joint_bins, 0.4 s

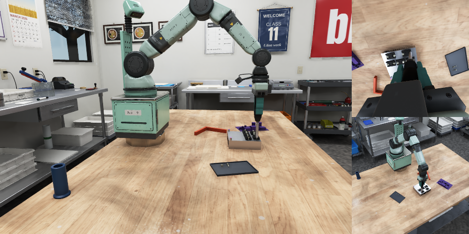R joints -3 45 -4 93 4 42 -5, 531 -24 172, 0 0 -100, 5 -100 0, 33. Camera 391 -1065 372, -21 95 -22, 98 21 -2

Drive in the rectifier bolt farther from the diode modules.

128 129 128 128 128 127 128 0
